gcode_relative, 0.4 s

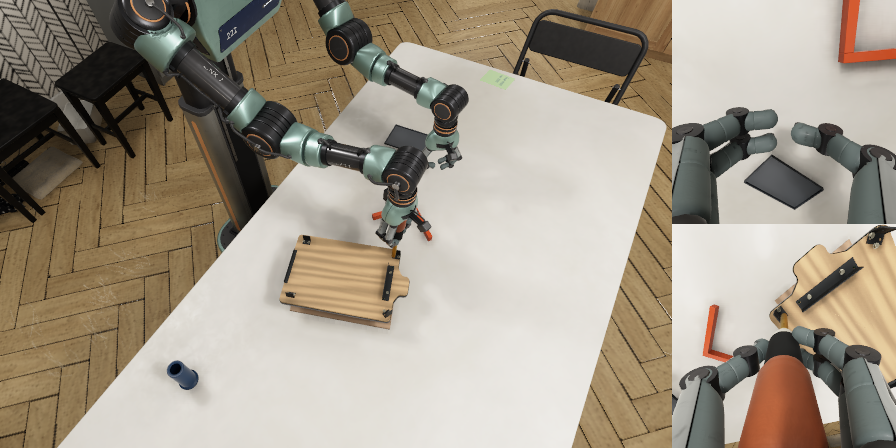R 623 -183 197, -1 1 -100, -28 -96 -1, 18, tips 0 -20 145, 12 15 146, -12 16 146. L 594 136 102, 0 0 -100, -75 -67 0, 11, tips 0 15 130, 12 -13 131, -12 -13 131. Base. Camera 835 -714 1088, -33 45 -83, 85 52 -5

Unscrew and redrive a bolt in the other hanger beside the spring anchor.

T1 G91 G1 X0.0 Y0.0 Z0.0 A0.0 B0.0 C0.0 S4.0
T2 G91 G1 X0.0 Y0.0 Z0.0 A0.0 B0.0 C0.0 S10.4
